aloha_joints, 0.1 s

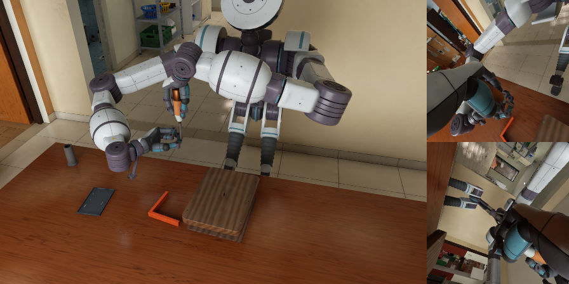R joints 96 57 -77 97 -14 108 0, 520 -177 242, -35 94 -4, -93 -34 11, 0, tips 26 50 132, 28 66 135, 9 55 83. L joints 125 17 -76 104 -63 76 143, 523 -182 364, 5 4 -100, 57 82 6, 25, tips 22 -34 153, 33 -80 154, 9 -78 154. Torso joints 392. Base. Camera 1537 259 971, -79 -24 -56, -28 96 -2
[2.183, 0.296, -1.319, 1.807, -1.094, 1.332, 2.500, 0.21, 0.022, -0.034, 0.153, 0.033, -0.080, 0.154, 0.009, -0.078, 0.154, 1.670, 0.995, -1.346, 1.695, -0.250, 1.885, 0.001, 0.00, 0.026, 0.050, 0.132, 0.028, 0.066, 0.135, 0.009, 0.055, 0.083, 0.392, 0.000, 0.000, 0.000]

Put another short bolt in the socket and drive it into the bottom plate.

[2.194, 0.294, -1.313, 1.800, -1.083, 1.343, 2.502, 0.08, 0.024, -0.057, 0.146, 0.031, -0.065, 0.149, 0.009, -0.070, 0.151, 1.672, 0.996, -1.345, 1.697, -0.250, 1.884, 0.003, 0.00, 0.025, 0.052, 0.131, 0.029, 0.063, 0.133, 0.009, 0.055, 0.083, 0.392, 0.000, 0.000, 0.000]
